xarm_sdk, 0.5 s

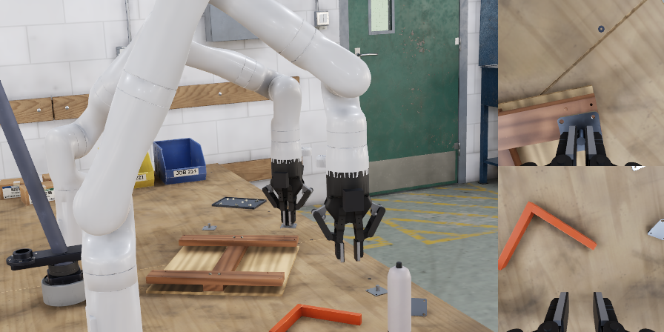R 478 -415 163, 0 0 -100, 97 -25 0, 22. L 549 51 95, 0 1 -100, 74 -67 -1, 6. Camera -75 -1509 584, 31 93 -21, 94 -33 -5
right.set_servo_cartesian([478.0, -414.8, 163.2, -179.9, -0.2, 75.3])
right.set_gripper_position(221)
left.set_servo_cartesian([549.2, 50.9, 94.8, -179.5, -0.2, 48.1])
left.set_gripper_position(65)

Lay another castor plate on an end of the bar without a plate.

right.set_servo_cartesian([547.3, -338.8, 128.4, -180.2, -0.3, 67.3])
right.set_gripper_position(223)
left.set_servo_cartesian([548.5, 49.1, 84.4, -179.6, -0.1, 49.2])
left.set_gripper_position(0)
